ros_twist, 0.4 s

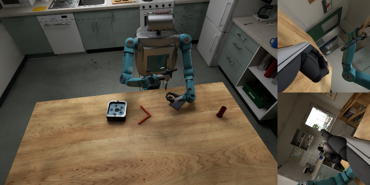R 446 26 1167, -73 62 29, 62 78 -11, 0, tips 67 95 79, 21 31 71, 5 32 62. L 480 5 909, -58 -79 19, -81 59 -2, 0, tips 18 -41 106, 19 -53 108, 6 -45 63. Base. Camera 1314 -293 1902, -66 6 -75, 12 99 -3

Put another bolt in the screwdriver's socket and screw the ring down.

right_twist: {linear: {x: -0.001, y: 0.037, z: 0.025}, angular: {x: -0.01, y: 0.00, z: 0.05}}
right_gripper: {position: 0.000}
right_thumb: {thumb_x: 0.000, thumb_y: 0.000, thumb_z: 0.000}
right_index: {index_x: 0.000, index_y: 0.000, index_z: 0.000}
right_middle: {middle_x: 0.000, middle_y: 0.000, middle_z: 0.000}
left_twist: {linear: {x: 0.008, y: 0.000, z: -0.005}, angular: {x: -0.05, y: 0.03, z: 0.03}}
left_gripper: {position: 0.000}
left_thumb: {thumb_x: 0.000, thumb_y: 0.000, thumb_z: 0.000}
left_index: {index_x: 0.000, index_y: 0.000, index_z: 0.000}
left_middle: {middle_x: 0.000, middle_y: 0.000, middle_z: 0.000}
cmd_vel: {linear: {x: 0.000, y: 0.000}, angular: {z: 0.000}}
